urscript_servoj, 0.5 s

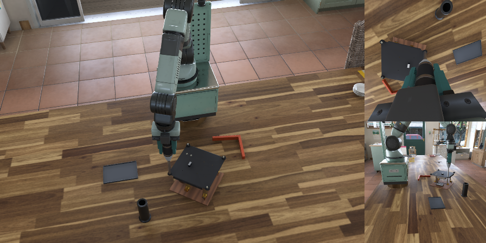R joints 5 28 -14 109 10 44 -12, 435 -155 255, 1 0 -100, -22 -98 0, 38. Camera 1272 -223 1213, -71 11 -70, 18 98 -3
servoj([0.0831, 0.4908, -0.2505, 1.9013, 0.1712, 0.7701, -0.2064])
rq_move(153)

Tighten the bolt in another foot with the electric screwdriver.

servoj([0.0728, 0.4501, -0.2552, 1.9154, 0.1569, 0.7950, -0.2002])
rq_move(255)
